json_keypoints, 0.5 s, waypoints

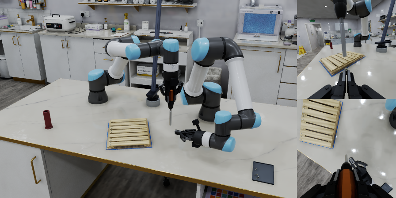R 477 267 293, 1 2 -100, -62 78 1, 30. L 491 322 99, -28 -95 -10, -95 29 -8, 2. Camera 1807 642 905, -85 -32 -41, -34 94 -2
{"right": {"points": [475.9, 264.6, 413.0, 493.0, 247.1, 292.9, 461.9, 286.4, 293.1]}, "left": {"points": [524.7, 436.0, 111.7, 480.7, 324.7, 98.3, 501.6, 318.4, 100.0]}}

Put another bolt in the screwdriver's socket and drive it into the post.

{"right": {"points": [475.8, 264.5, 413.8, 490.3, 250.4, 293.7, 464.7, 282.8, 293.9]}, "left": {"points": [513.1, 401.8, 104.8, 473.0, 288.5, 97.9, 492.4, 283.4, 98.0]}}
